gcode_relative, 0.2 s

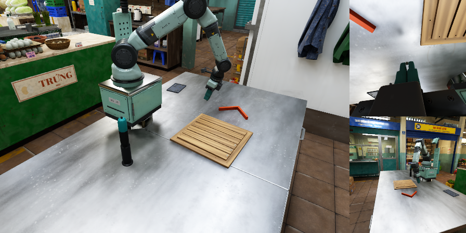R 293 301 104, -29 -2 -96, 6 -100 0, 6. Camera 711 -725 649, -45 72 -53, 84 54 2

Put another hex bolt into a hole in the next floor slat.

G91 G1 X35.8 Y-27.1 Z1.2 A0.6 B-4.8 C0.0 S0.1
